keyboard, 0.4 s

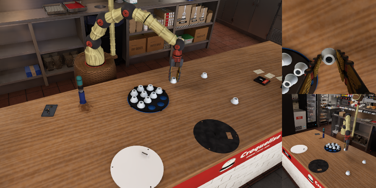R 282 902 1385, 0 100 1, 99 0 12, 45. Base. Camera 988, 2 61 79, 100 -3 0

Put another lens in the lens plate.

> a44 r6 s73 q3 x23
